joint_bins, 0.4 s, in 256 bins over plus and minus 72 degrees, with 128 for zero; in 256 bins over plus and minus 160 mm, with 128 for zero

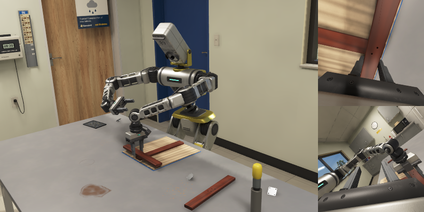R joints 74 55 -93 98 16 52 -90, 440 -70 1007, 0 98 20, 87 10 -49, 60. L joints 89 14 -109 64 -82 71 129, 537 77 791, 0 -2 -100, 98 -18 0, 40. Torso joints 345. Base. Camera 1650 1277 1529, -71 -65 -29, -67 74 -5

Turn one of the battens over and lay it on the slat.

128 128 128 128 128 128 128 139 128 128 128 128 128 128 128 134 128 128 128 128
